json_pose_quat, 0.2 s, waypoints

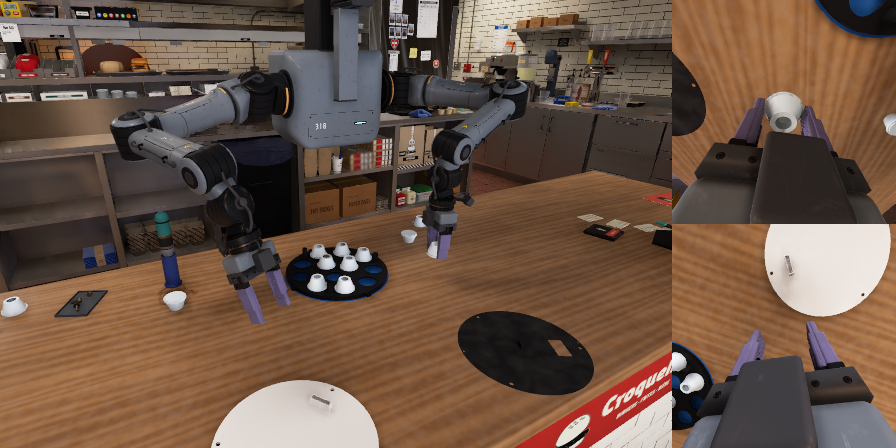R 528 -399 150, 36 18 -92, 46 -89 0, 62. L 406 127 102, 0 0 -100, -96 27 0, 54. Base. Camera 1168 -594 597, -82 43 -38, 47 88 0
{"right": {"position": [0.528, -0.399, 0.150], "rotation": [0.048, -0.951, -0.232, -0.200], "gripper": 0.062}, "left": {"position": [0.406, 0.127, 0.102], "rotation": [0.001, 0.604, -0.797, 0.002], "gripper": 0.054}, "base": [0.000, 0.000, 0.000]}

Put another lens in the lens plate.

{"right": {"position": [0.528, -0.398, 0.150]}, "left": {"position": [0.386, 0.081, 0.100], "rotation": [0.003, 0.547, -0.837, 0.001], "gripper": 0.038}}
